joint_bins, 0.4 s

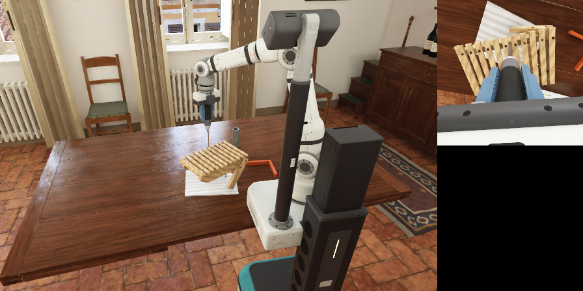R joints -49 10 101 0 69 26, 368 349 331, 0 0 -100, 39 -92 0, 31. Torso joints 455. Base. Camera -795 508 874, 85 -15 -50, -18 -98 0

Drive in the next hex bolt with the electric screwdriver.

129 128 129 128 127 132 1 128 128 128 128
